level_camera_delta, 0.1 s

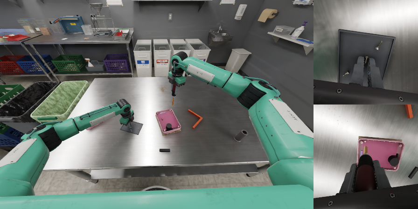R 119 450 565, 0 100 0, 53 0 -85, 30. L -206 691 457, 0 100 0, 33 0 94, 9. Base. Camera 706, 0 72 70, 100 0 0

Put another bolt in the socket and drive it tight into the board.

R500499500500500500480 L500500500500500500501 B500500500
